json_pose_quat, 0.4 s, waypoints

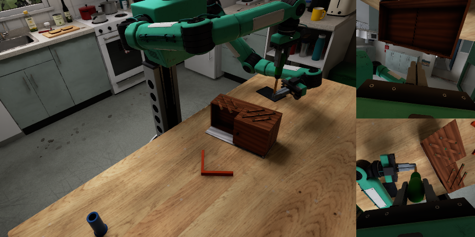R 593 127 1113, 0 -1 -100, -21 -98 1, 34. L 597 136 947, -34 -93 -15, 94 -35 0, 1. Base. Camera 1002 -740 1544, -63 47 -61, 65 75 -10
{"right": {"position": [0.593, 0.127, 1.113], "rotation": [0.003, 0.994, -0.105, 0.001], "gripper": 0.034}, "left": {"position": [0.597, 0.136, 0.947], "rotation": [0.373, 0.622, 0.434, -0.535], "gripper": 0.001}, "base": [0.000, 0.000, 0.000]}

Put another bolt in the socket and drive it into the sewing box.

{"right": {"position": [0.594, 0.127, 1.106], "rotation": [-0.001, 0.994, -0.106, 0.002], "gripper": 0.000}, "left": {"position": [0.597, 0.136, 0.949], "rotation": [0.375, 0.620, 0.432, -0.537], "gripper": 0.000}}
